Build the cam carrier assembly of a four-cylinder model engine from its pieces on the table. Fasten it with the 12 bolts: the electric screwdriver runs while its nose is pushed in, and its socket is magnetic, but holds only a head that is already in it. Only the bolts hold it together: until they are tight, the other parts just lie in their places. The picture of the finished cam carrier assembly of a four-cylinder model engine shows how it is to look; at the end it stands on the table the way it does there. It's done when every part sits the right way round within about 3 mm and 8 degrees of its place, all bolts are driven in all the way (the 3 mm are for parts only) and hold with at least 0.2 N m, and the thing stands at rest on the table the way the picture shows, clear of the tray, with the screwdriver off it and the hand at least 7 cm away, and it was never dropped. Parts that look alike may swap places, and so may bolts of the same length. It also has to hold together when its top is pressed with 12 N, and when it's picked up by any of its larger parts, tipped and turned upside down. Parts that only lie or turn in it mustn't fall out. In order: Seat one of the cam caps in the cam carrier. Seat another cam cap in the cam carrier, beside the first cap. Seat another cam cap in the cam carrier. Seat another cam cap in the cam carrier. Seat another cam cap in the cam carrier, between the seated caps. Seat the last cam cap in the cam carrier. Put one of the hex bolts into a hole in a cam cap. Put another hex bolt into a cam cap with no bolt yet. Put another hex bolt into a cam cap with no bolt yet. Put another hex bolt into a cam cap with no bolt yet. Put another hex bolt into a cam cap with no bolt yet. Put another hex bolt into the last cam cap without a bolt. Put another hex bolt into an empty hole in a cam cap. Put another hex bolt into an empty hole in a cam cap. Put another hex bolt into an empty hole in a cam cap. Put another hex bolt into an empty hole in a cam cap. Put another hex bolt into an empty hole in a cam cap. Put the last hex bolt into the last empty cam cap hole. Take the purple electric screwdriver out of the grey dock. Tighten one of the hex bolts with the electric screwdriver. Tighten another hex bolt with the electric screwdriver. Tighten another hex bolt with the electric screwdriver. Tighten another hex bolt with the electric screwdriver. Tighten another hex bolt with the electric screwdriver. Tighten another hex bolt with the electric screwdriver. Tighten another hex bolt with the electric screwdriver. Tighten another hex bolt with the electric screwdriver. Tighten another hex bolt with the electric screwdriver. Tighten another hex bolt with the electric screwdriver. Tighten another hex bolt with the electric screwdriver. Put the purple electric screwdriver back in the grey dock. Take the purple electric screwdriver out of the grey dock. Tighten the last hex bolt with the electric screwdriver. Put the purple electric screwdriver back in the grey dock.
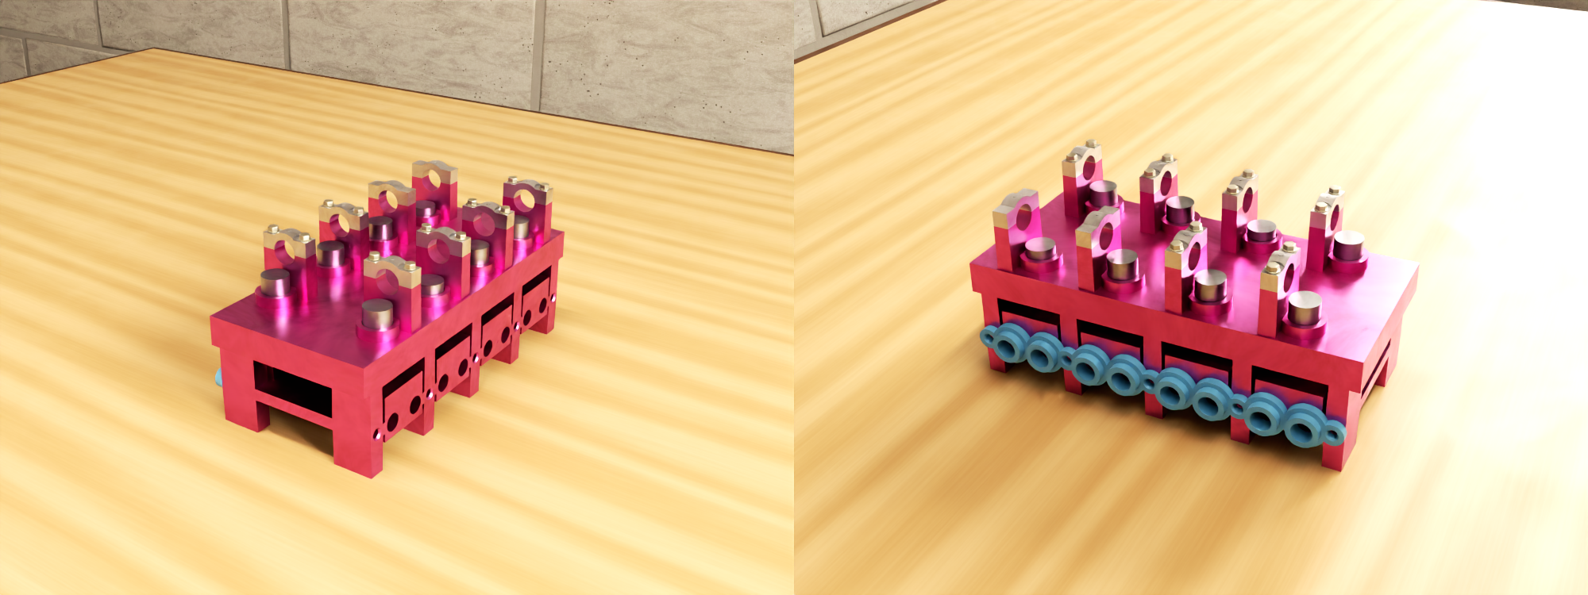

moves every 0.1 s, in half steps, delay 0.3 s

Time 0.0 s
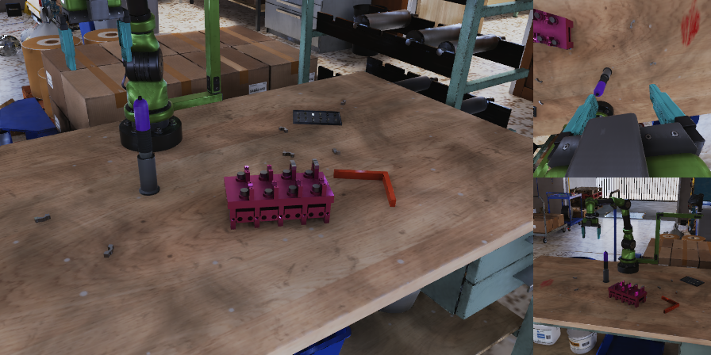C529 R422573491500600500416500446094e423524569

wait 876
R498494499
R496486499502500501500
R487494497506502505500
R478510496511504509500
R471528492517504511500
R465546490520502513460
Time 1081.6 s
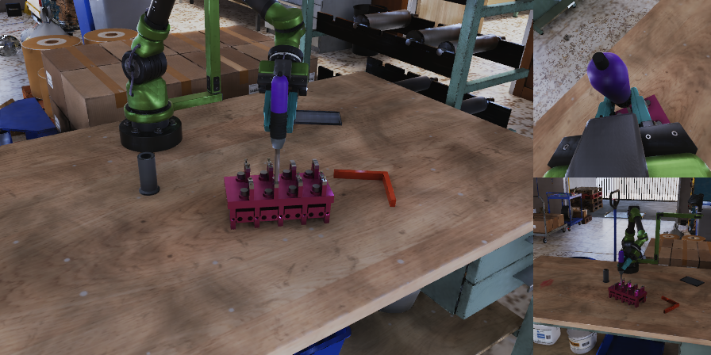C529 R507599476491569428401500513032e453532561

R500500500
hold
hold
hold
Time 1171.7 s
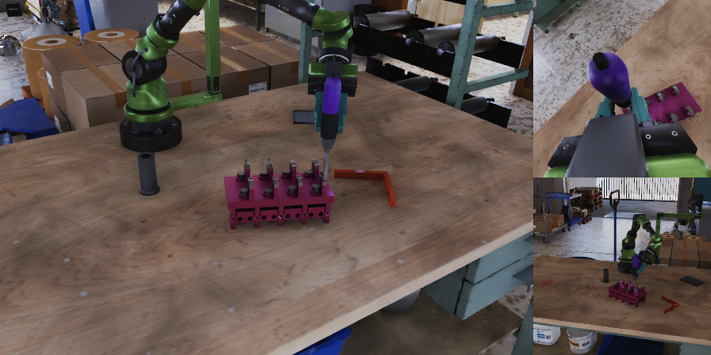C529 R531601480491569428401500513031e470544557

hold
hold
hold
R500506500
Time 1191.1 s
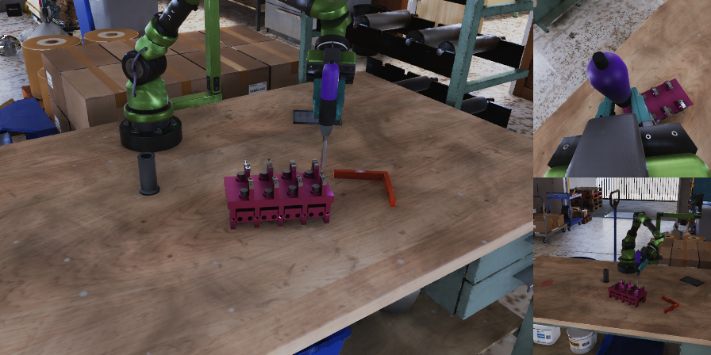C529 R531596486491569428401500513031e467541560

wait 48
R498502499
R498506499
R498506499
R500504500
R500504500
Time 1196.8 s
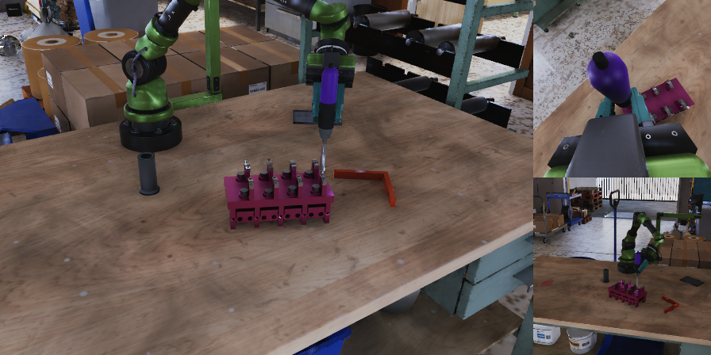C529 R530598486491569428401500513031e468541560

R499500502
hold
R500500500
R500500500
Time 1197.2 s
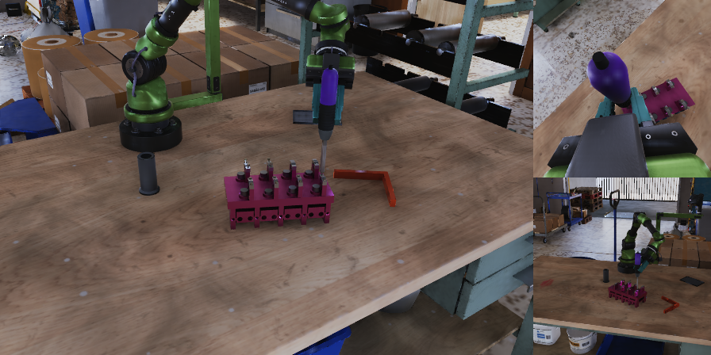C529 R530599486491569428401500513031e468541560

R500502500
hold
hold
hold
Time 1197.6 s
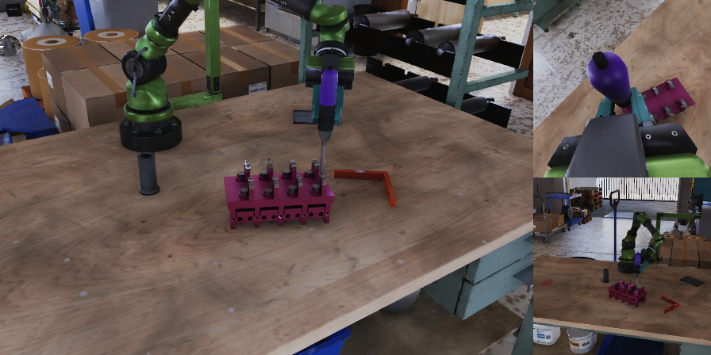C529 R530599486491569428401500513031e468541560

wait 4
R500500500
R500502500
R500504500
R500506500
R500508500
R500510500
hold
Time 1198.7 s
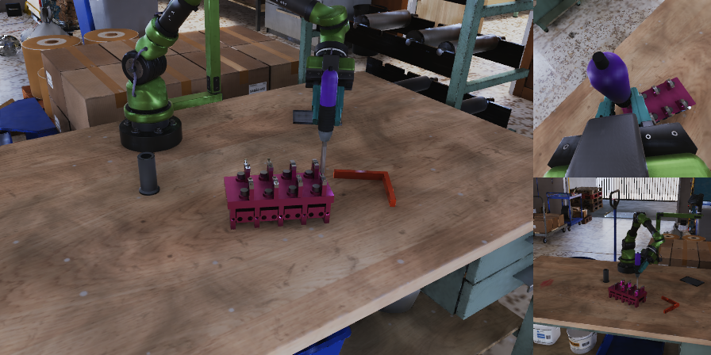C529 R531599486491569428401500513031e468541560

hold
R499508502
hold
hold
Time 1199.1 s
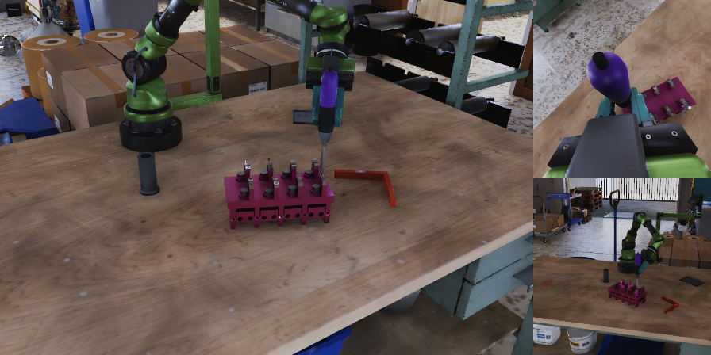C529 R531600486491569428401500513031e468541560

hold
R500508500
hold
hold
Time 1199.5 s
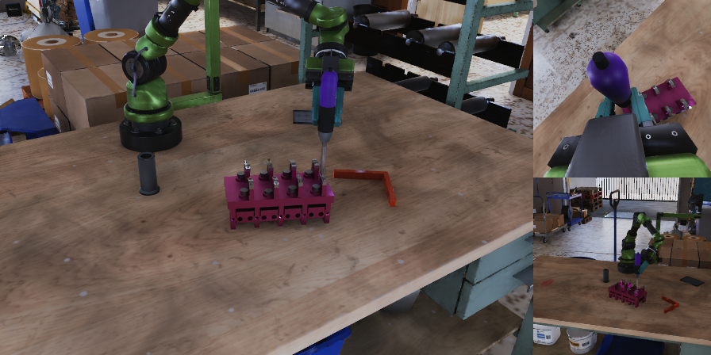C529 R530600486491569428401501513031e468541560

R500508500
hold
R500508500
R500510500
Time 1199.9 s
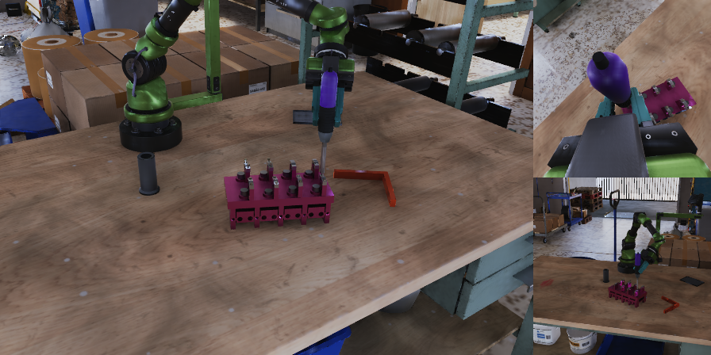C529 R531600486491569428401501513031e468541560

hold
hold
hold
hold
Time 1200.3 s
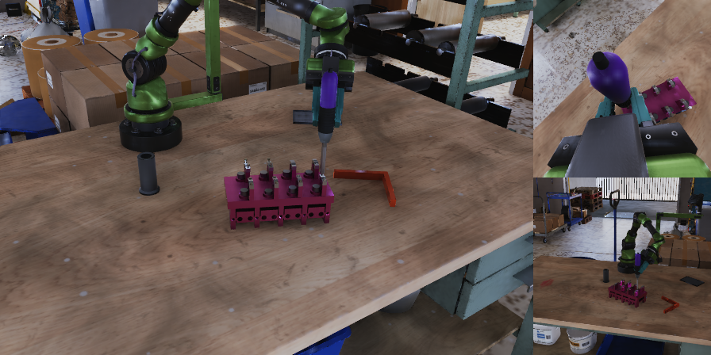C529 R531600486491569428401500513031e468541560

hold
hold
R500508500
hold
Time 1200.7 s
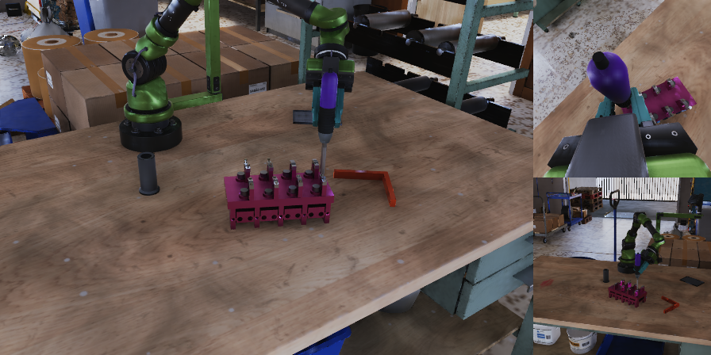C529 R531600486491569428401500513031e468541560

hold
R500510500
hold
hold
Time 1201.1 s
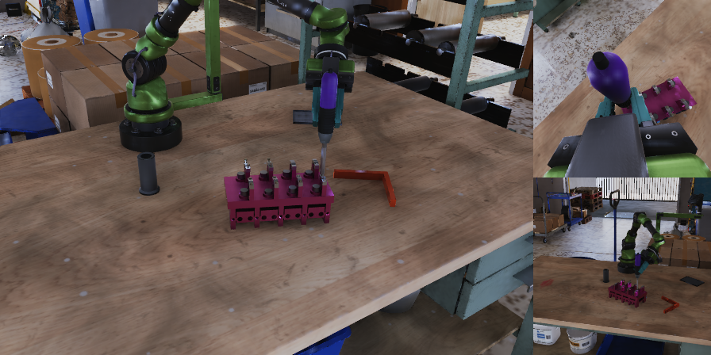C529 R531600486491569428401500513031e468541560

hold
hold
hold
hold
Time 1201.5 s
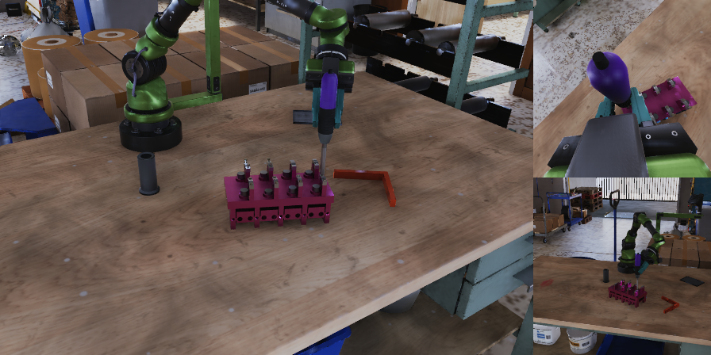C529 R531600486491569428401500513031e468541560

hold
R500508500
hold
hold
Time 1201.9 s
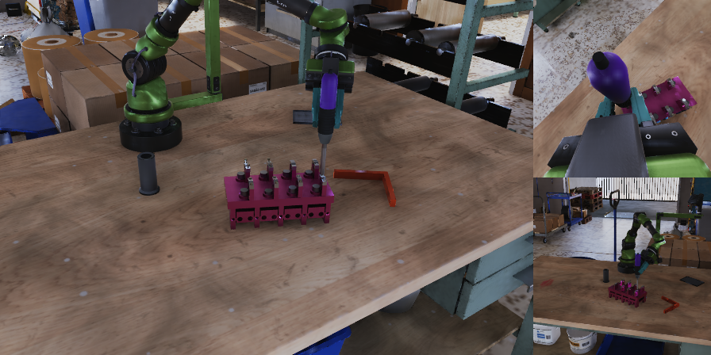C529 R531601486491569428401500513031e468541560

R500508500
hold
hold
R500508500
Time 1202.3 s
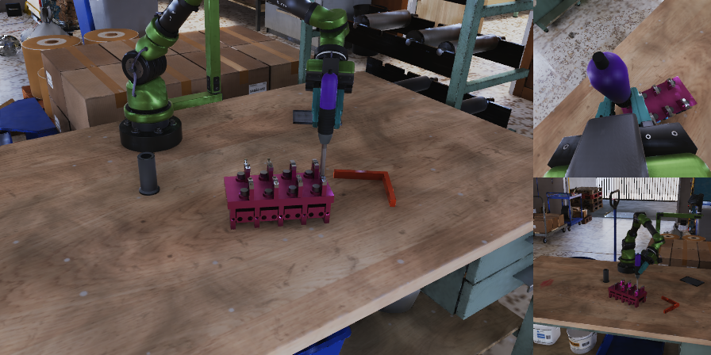C529 R531601486491569428401500513031e468541560

hold
hold
R500508500
hold
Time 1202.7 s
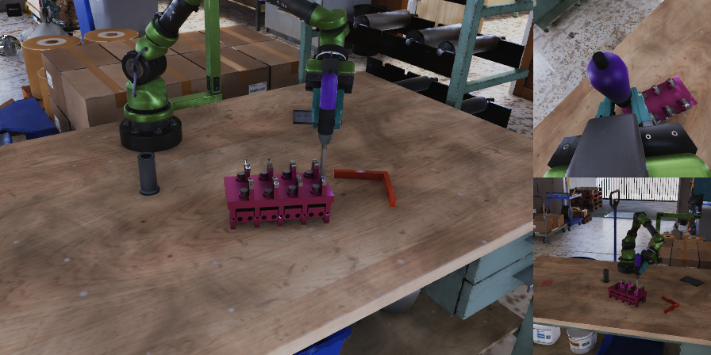C529 R531601486491569428401500513031e468541560

R500508500
hold
R500510500
hold
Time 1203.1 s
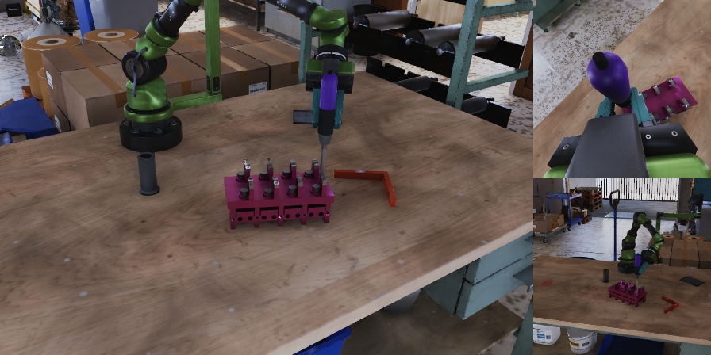C529 R531601486491569428401500513031e468541560

hold
hold
hold
hold
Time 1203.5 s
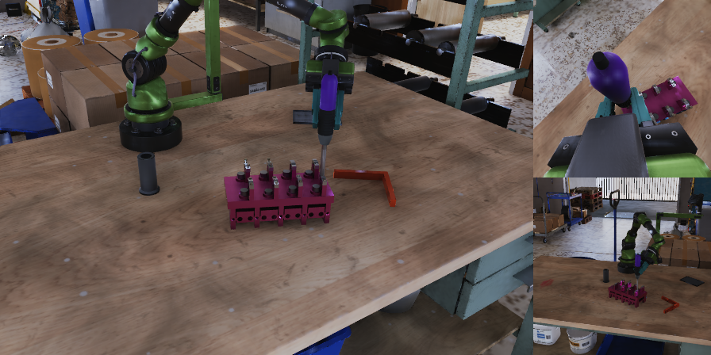C529 R531601486491569428401500512031e468542560

hold
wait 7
R500504500
R499496502
R497486500
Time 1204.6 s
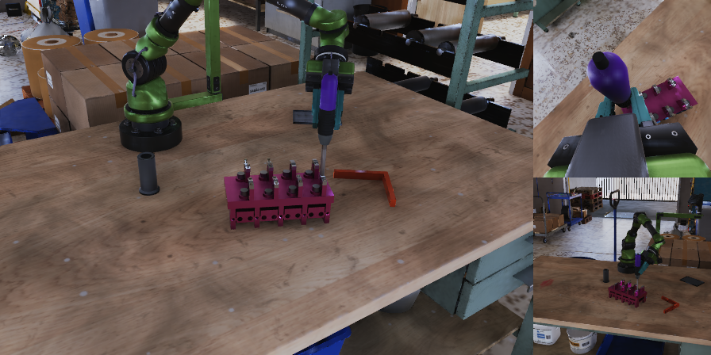C529 R531601486491569428401500513031e468542560

R496474502
R486464505
R475470509
R459478514
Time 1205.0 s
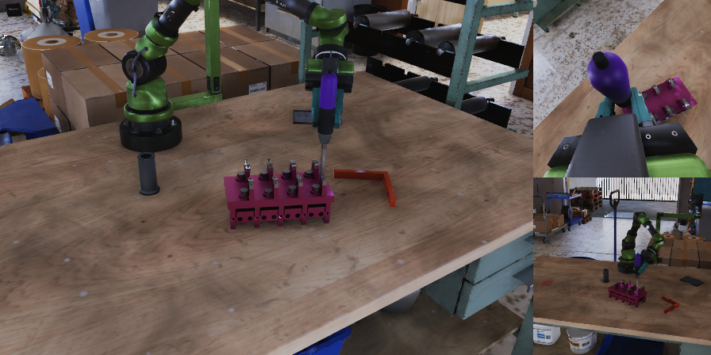C529 R530599486491569428401500513031e467541560

R444482520
R433488521
R430494521
R440500519
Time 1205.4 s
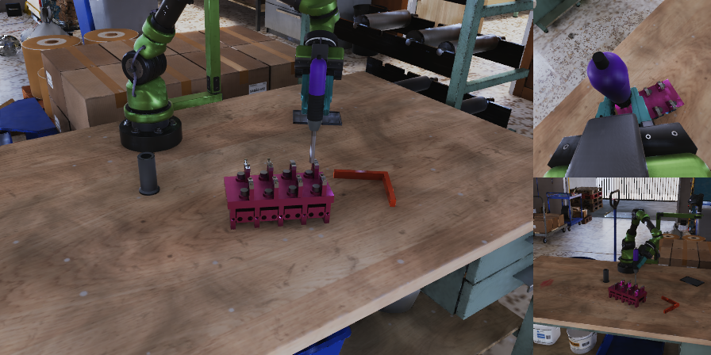C529 R522594489491569428401500513031e459535564

R452504516
R466506511
R475508509
R485506506
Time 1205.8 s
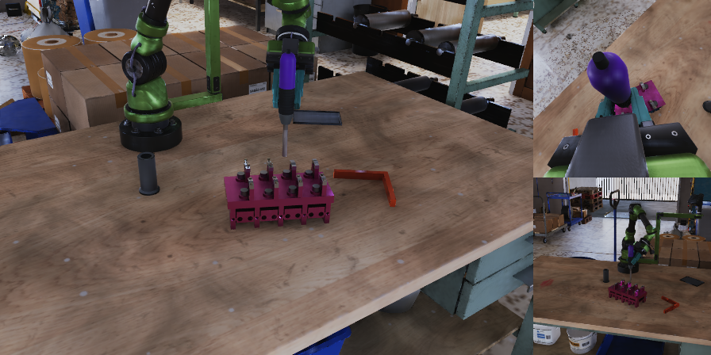C529 R508594493491569428401501513031e449529569

R490506503
R494506501
R497504500
R499502502
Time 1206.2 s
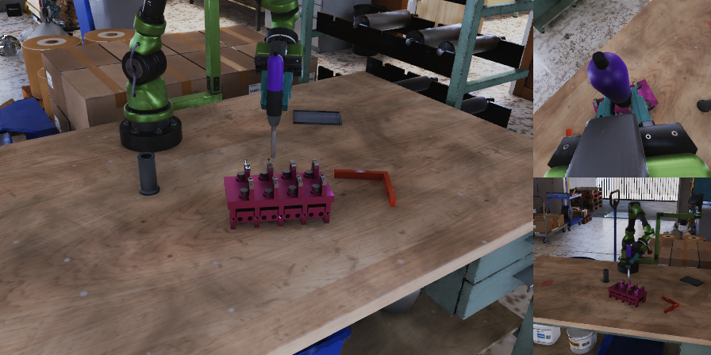C529 R505595494491569428401500513031e446528570

hold
hold
hold
hold
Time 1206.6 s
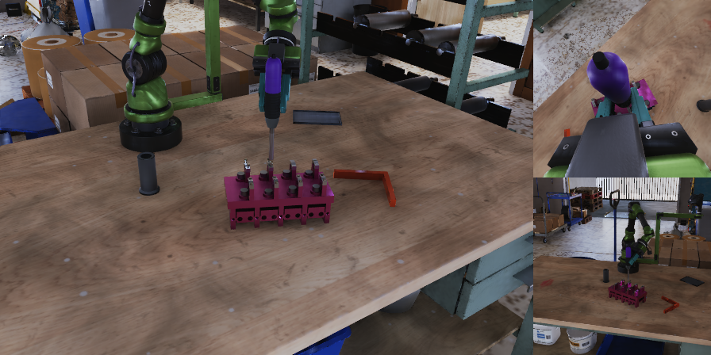C529 R504596494491569428401500513031e446528570

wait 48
R500502500
R501504498
R501506498
R500504500
R500504500
R502502501
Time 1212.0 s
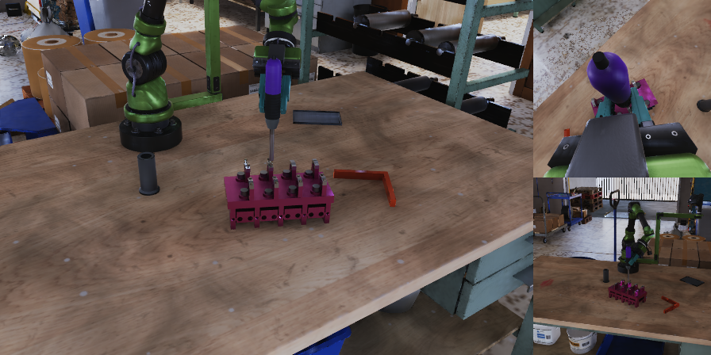C529 R504597494491569428401500513031e446528570

R500502500
hold
R499500502
hold
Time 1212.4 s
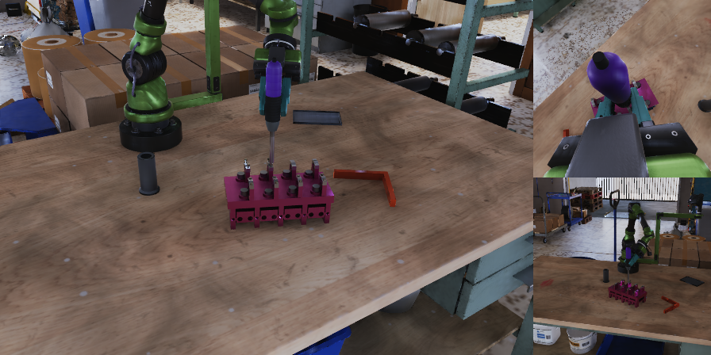C529 R504598494491569428401500513031e447528569

R502500501
R500502500
hold
hold
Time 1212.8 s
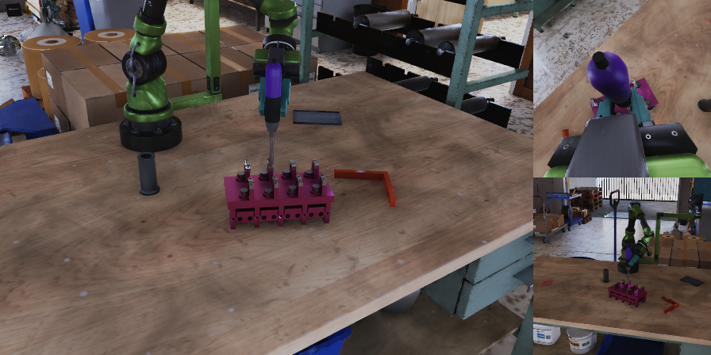C529 R504598494491569428401500513031e447528569

hold
hold
R500502500
hold
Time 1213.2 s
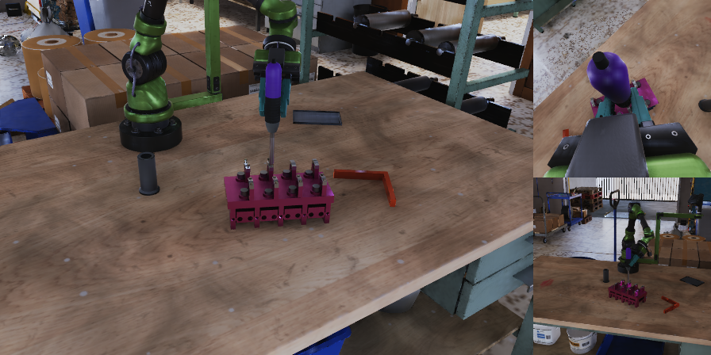C529 R504599494491569428401500513031e447528569

hold
hold
hold
hold
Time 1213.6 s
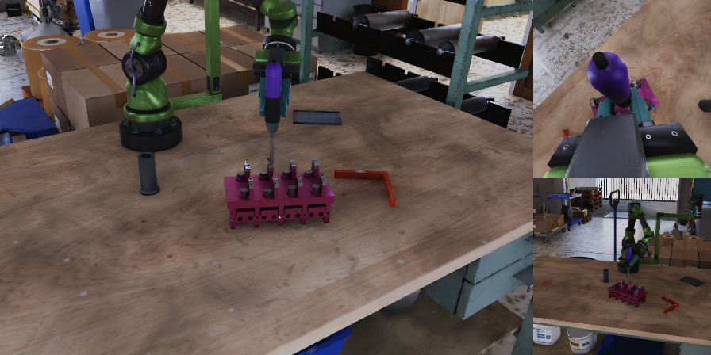C529 R504599494491569428401500513031e447528569

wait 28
R500504500
R500506500
R500506500
R500506500
hold
hold
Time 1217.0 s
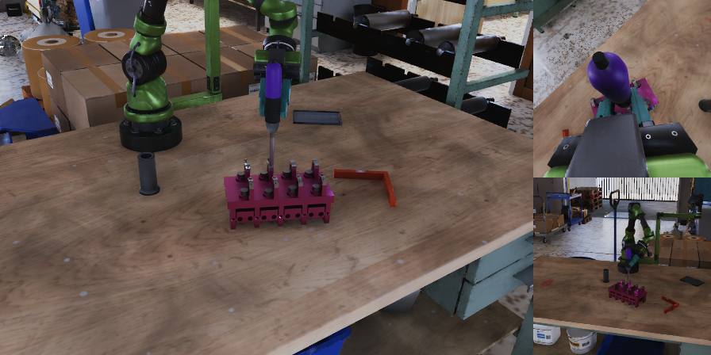C529 R504599494491569428401500513031e447528569

R498506499
hold
R498508499
hold
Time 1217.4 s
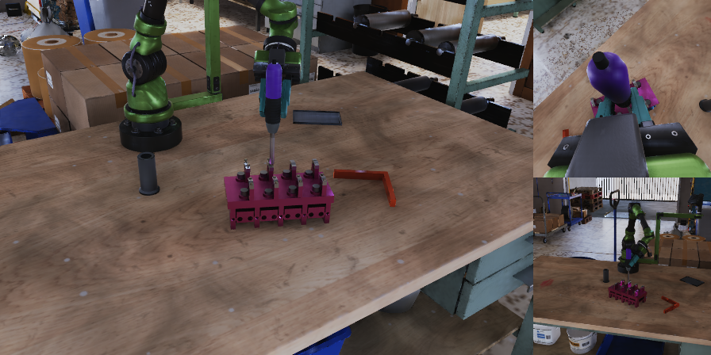C529 R504599494491569428401501513031e447528569

R500506500
R500506500
hold
R501506498
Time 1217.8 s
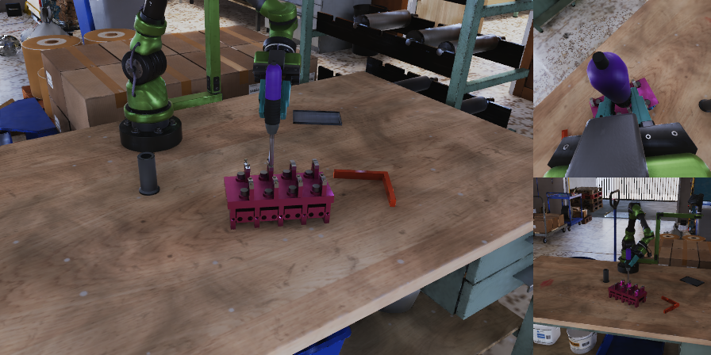C529 R504600494491569428401500513031e447528569

hold
R500506500
R500506500
hold
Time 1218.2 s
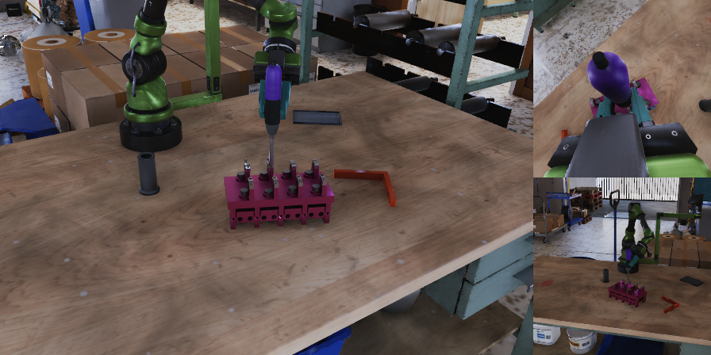C529 R504600494490569428401500513031e447528569

hold
R500506500
hold
hold
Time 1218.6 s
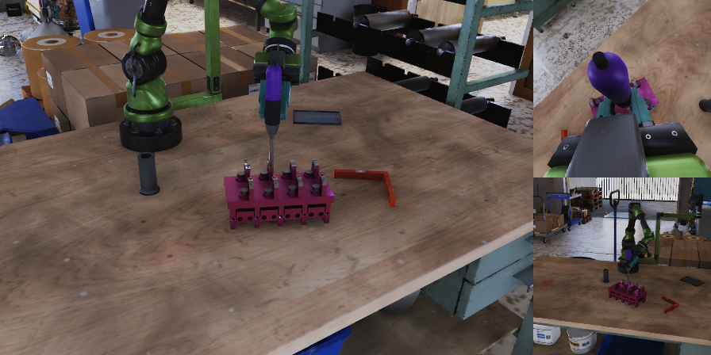C529 R504600494491569428401500513031e447528569

R500506500
hold
hold
R500508500
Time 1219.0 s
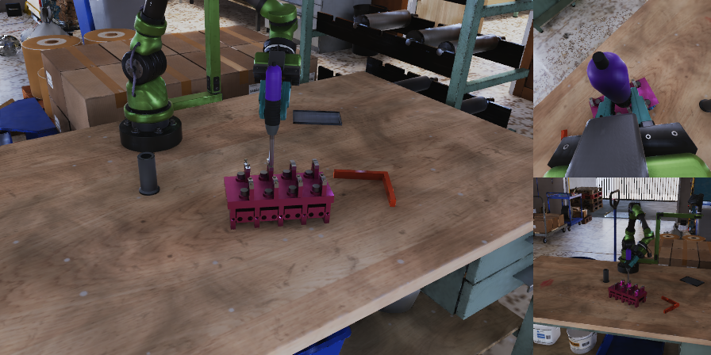C529 R504600494491569428401500513031e447528569

hold
hold
hold
hold
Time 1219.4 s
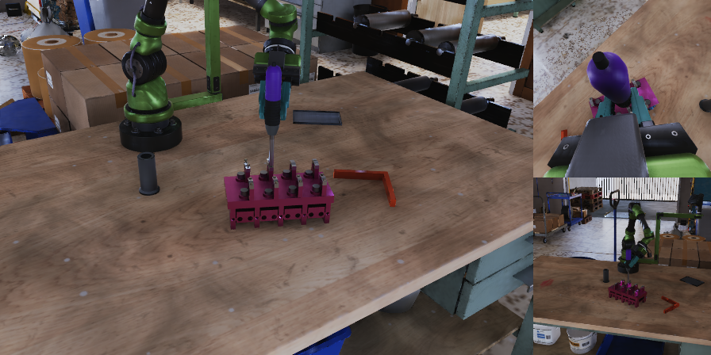C529 R504600494491569428401500513031e447528569

hold
hold
R501506498
hold
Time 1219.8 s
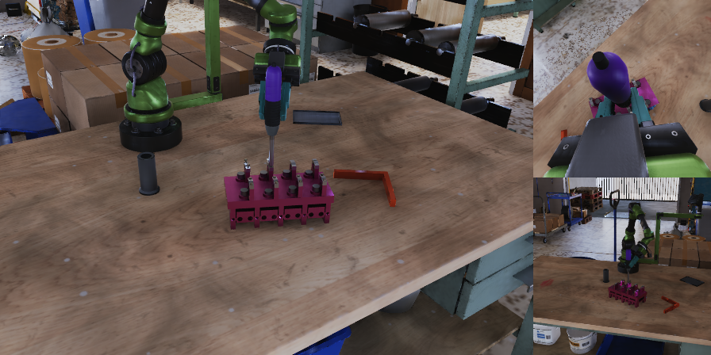C529 R504600494491569428401500513031e448528569

hold
R500506500
hold
R500506500
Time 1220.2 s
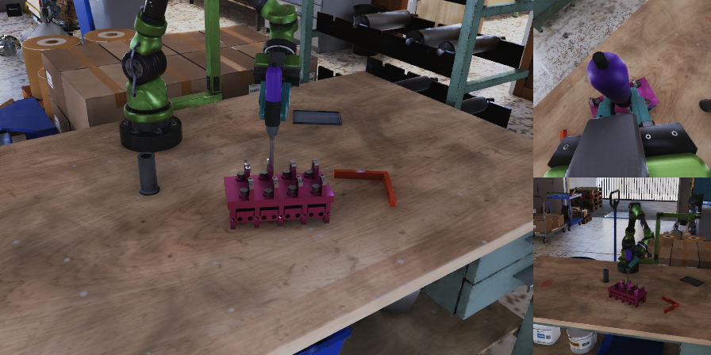C529 R504601494490569428401500513031e448528569

hold
hold
hold
R498506499
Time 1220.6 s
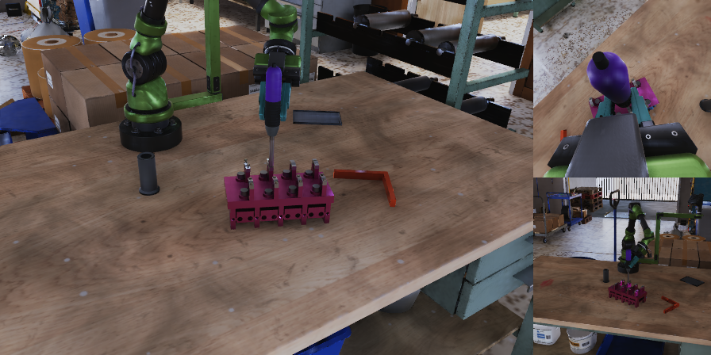C529 R504601494490569428401500513031e448528569

hold
hold
R500506500
hold
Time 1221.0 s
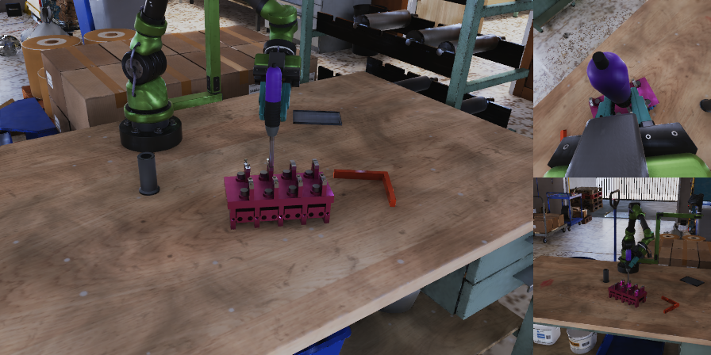C529 R504601494491569428401500513031e448528569

R500508500
hold
hold
hold
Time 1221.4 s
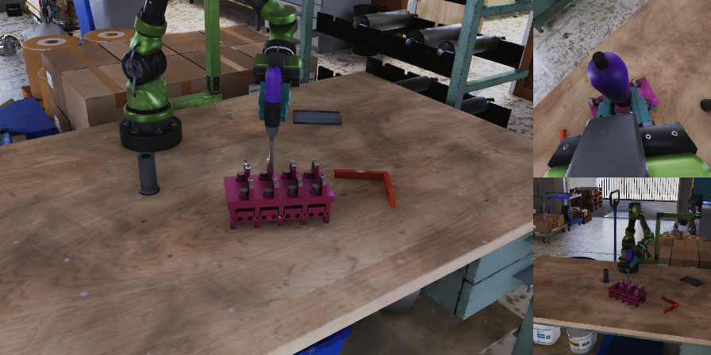C529 R504601494491569428401500513031e448528569

hold
hold
hold
hold
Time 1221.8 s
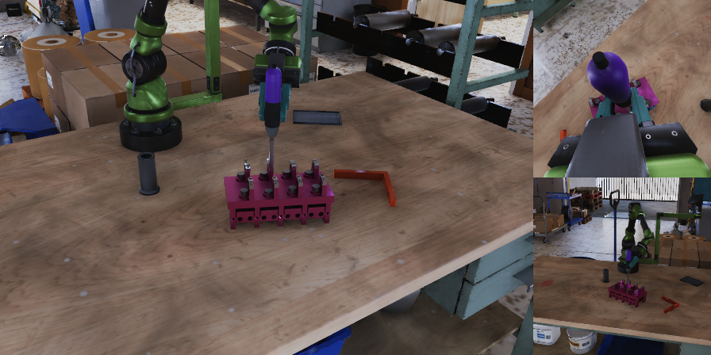C529 R504601494491569428401500513031e448528569

hold
hold
R501506498
hold
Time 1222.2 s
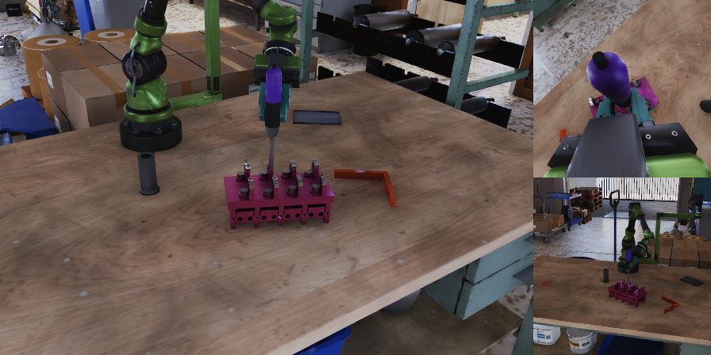C529 R504601494491569428401500512031e448528569

R500506500
hold
R500506500
hold
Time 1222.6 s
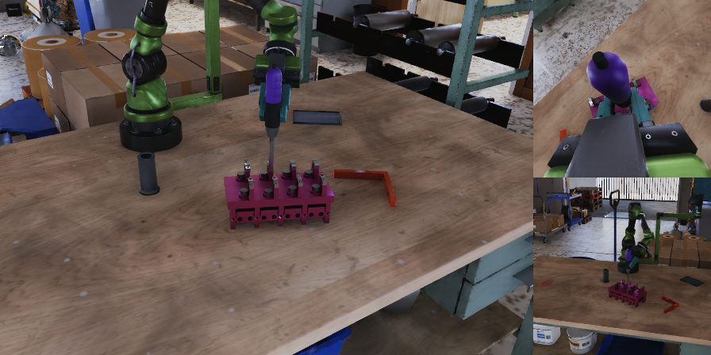C529 R504601494490569428401500513031e448529569

hold
hold
hold
hold
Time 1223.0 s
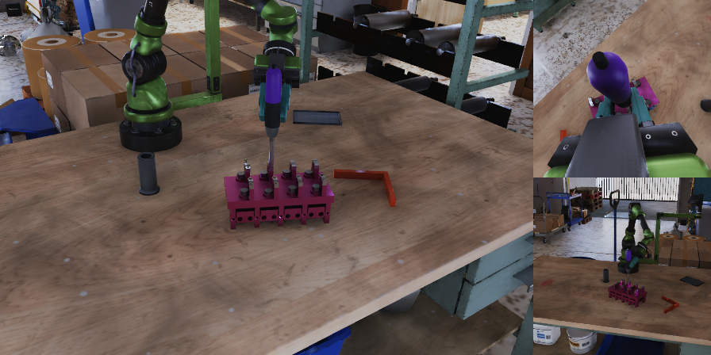C529 R504601494490569428401500513031e448528569

hold
hold
hold
hold
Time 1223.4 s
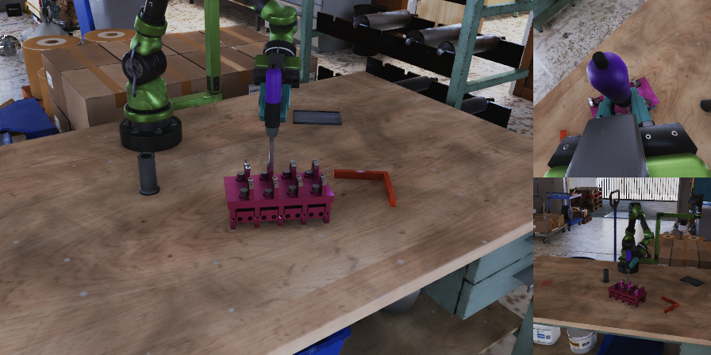C529 R504601494490569428401500513031e448528569

hold
hold
hold
hold
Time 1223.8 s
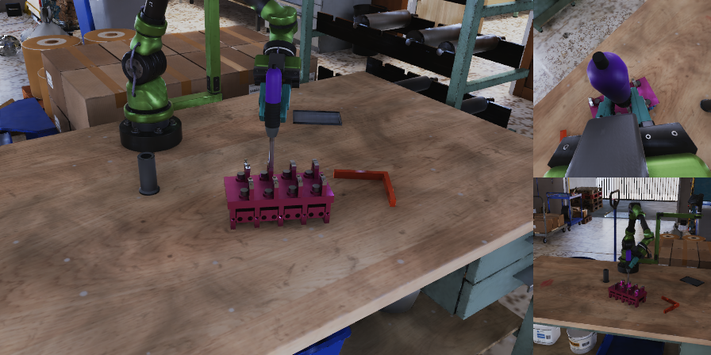C529 R504601494490569428401500513031e448528569

hold
hold
hold
hold
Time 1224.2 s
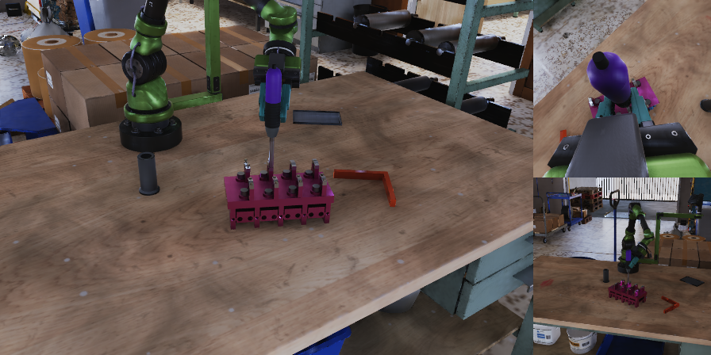C529 R504601494490569428401500513031e448528569

hold
hold
hold
hold
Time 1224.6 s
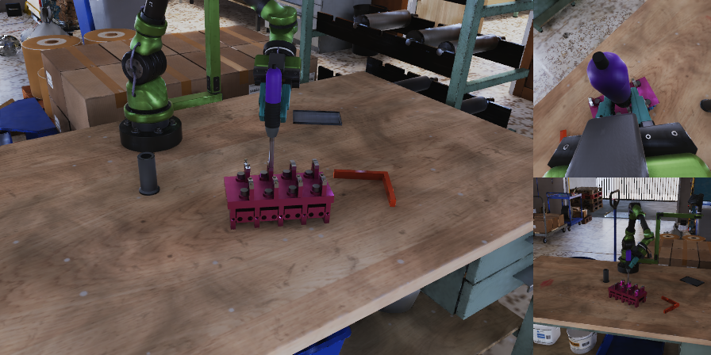C529 R504601494490569428401500513031e448528569

hold
hold
hold
hold
